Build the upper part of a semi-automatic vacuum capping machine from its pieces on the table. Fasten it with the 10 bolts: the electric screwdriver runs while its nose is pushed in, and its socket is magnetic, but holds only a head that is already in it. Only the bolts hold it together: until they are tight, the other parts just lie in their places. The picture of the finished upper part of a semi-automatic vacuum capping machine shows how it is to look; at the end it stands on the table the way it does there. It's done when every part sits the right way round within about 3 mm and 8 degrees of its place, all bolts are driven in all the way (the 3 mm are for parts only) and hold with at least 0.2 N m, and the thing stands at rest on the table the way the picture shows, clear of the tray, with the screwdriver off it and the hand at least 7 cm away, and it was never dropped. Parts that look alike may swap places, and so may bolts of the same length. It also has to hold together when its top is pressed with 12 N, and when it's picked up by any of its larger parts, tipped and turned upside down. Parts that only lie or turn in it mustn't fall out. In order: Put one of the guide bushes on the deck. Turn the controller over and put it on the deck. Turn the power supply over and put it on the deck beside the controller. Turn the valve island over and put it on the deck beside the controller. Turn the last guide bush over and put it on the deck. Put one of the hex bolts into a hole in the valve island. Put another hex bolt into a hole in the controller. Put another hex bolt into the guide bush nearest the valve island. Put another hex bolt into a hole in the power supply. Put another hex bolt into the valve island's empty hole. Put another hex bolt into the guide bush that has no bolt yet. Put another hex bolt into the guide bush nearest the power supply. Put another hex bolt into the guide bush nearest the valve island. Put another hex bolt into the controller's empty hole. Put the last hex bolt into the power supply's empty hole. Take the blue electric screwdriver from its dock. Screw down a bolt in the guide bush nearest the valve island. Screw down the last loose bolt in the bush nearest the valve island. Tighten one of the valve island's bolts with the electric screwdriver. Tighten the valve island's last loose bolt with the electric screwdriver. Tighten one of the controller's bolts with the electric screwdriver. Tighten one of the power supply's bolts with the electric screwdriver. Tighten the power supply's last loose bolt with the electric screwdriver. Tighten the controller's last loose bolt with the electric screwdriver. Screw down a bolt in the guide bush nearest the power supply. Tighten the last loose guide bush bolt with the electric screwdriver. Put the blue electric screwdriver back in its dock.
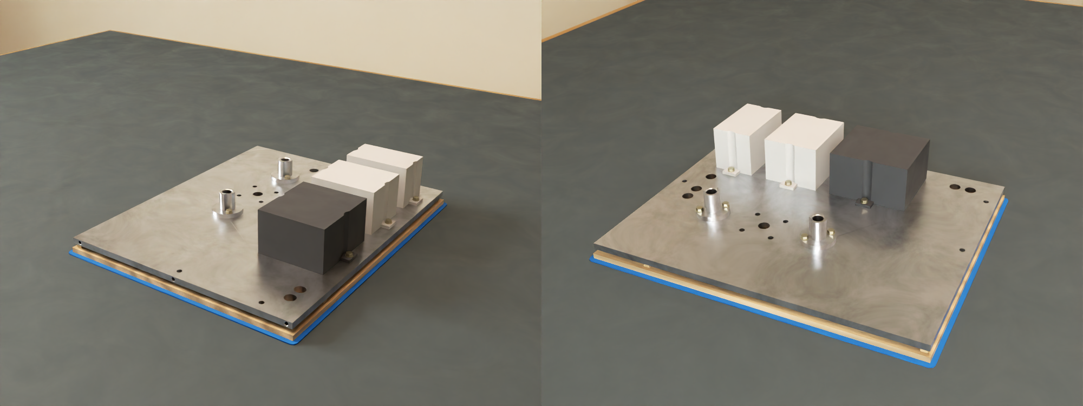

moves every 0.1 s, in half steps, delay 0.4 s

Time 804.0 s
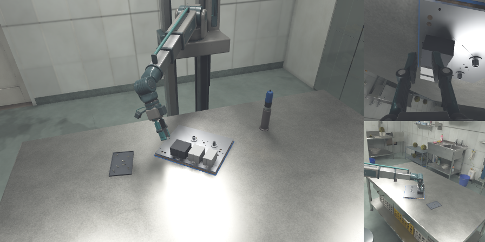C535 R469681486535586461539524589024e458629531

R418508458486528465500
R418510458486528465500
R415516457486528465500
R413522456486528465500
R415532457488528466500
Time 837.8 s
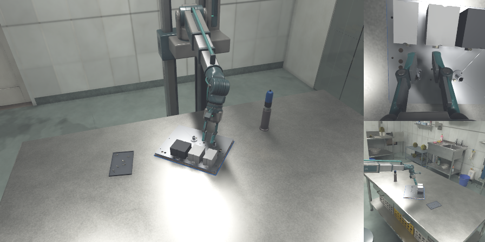C535 R515682486478593472406486530025e523625527

R392486495538476523500
R395490490539478520500
R396492487541478520500
R397496485542480517500
R399500484543480515500
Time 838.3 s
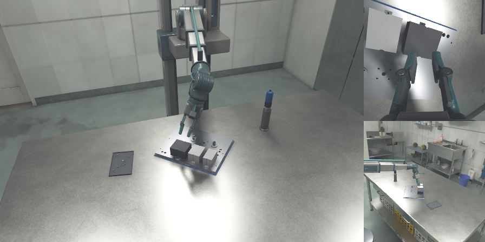C535 R491676487463592488407464507025e509621518

R402504481544480512500
R405506476546482510500
R406510473545482508500
R405512471546484505500
R404516472547484503500
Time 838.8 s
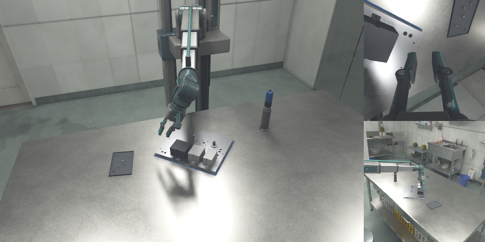C535 R470675484452588508413455480025e496623503

R402518468549486500500
R403520464548488498500
R403524459547490496500
R407532456547490494500
R410544453546492493500
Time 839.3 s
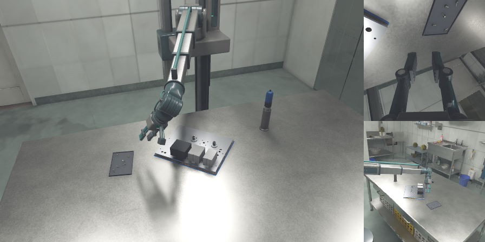C535 R450677479447579529419462455025e481630485

R421554455542492492500
R436558461537494491500
R457558473532494493500
R475558481525496493500
R490550489518496496500
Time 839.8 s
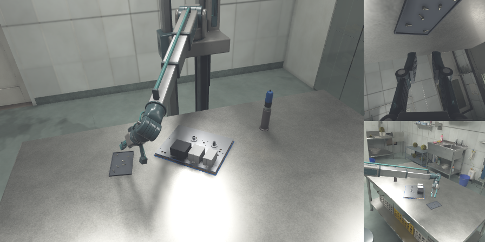C535 R431684470446568550422483440025e463643464

R496544495
R499530498
hold
hold
hold
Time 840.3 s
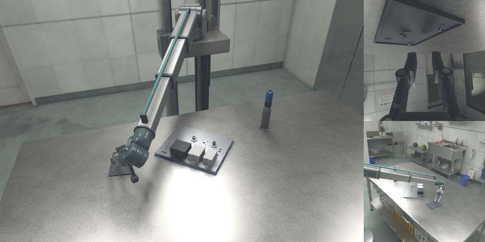C535 R423696465448559561424499435025e457657454

hold
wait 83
R500502500500500500488
R500510500
R499518498
R499520498
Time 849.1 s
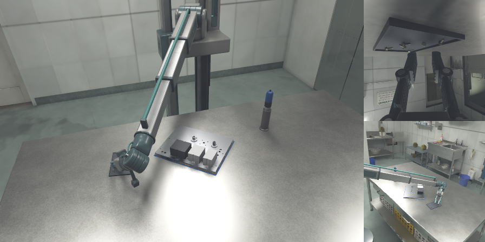C535 R423699465447559561424500435025e457659454

R500516500
R500512500
hold
R500506500
R500502500
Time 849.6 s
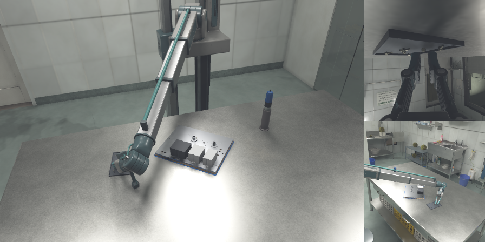C535 R423701464447559562424500435013e457662453

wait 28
R500500500500500500495
hold
hold
R500500500500500500497
R500492500501500497500
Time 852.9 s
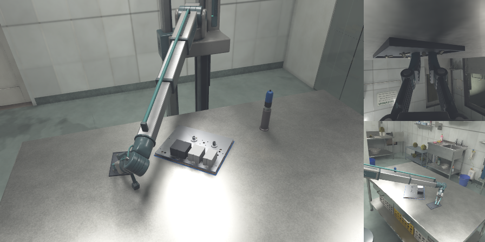C535 R423702464447559561424500435013e457663453

R502472499501498496500
R508454499502494487500
R518442502502486476500
R528446503503480467500
R537456502506476462500
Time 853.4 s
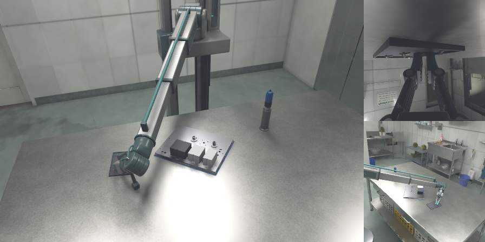C535 R423702464448559562424500435006e457661453

R543470502508476461500
R547476501508474461500
R547482503506474462500
R547486503506472462500
R545490501507472464500
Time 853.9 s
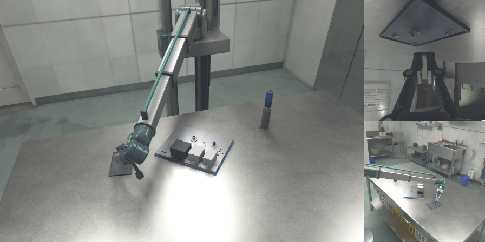C535 R428692465453567558433516427006e459648457

R544490498507472464500
R544490498507470464500
R542492498506470462500
R542494500504470463500
R542496500504470463500
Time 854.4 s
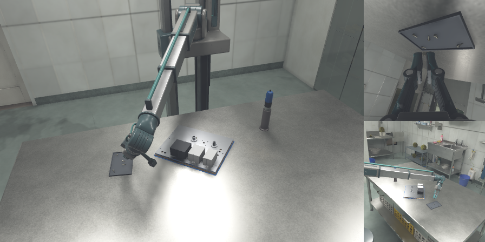C535 R437688465461576553456535417006e464641460

R542496500504470463500
R542496500503470465500
R540496501503468465500
R540498501501468466500
R543498502500468464500
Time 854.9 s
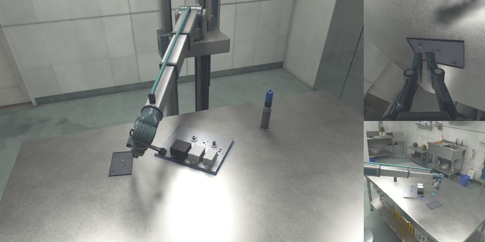C535 R446686465471583548485546412006e467636462

R543498502500468464500
R543496502498468465500
R543498502499466466500
R543498502497466467500
R543500502497466467500
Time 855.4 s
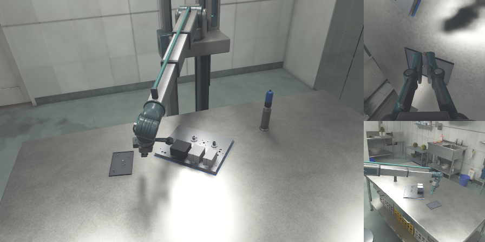C535 R455686465482588544517547414006e469633465

R544500504497466467500
R546502503497466467500
R546502503495466468500
R548504505495466466500
R549506506495466466500
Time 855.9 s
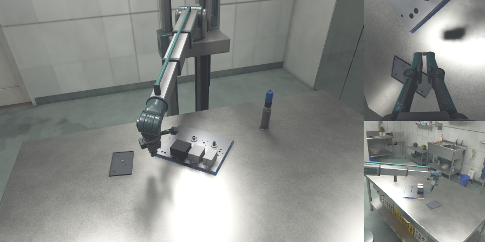C535 R464685466493591540548538421006e471631468

R551510508495466466500
R550516510495466468500
R549522513493468468500
R544528517494470470500
R534534518495476474500
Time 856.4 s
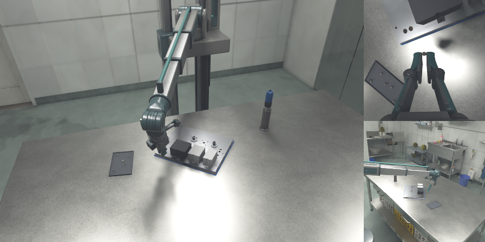C535 R473686467506593537573522435006e474631470

R524536519500482481500
R515538518501490489500
R510532516
hold
hold
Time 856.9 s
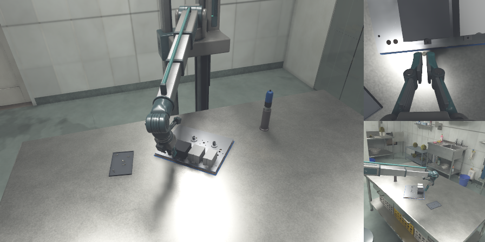C535 R482691470517592536588502453006e476637474

hold
hold
hold
hold
hold
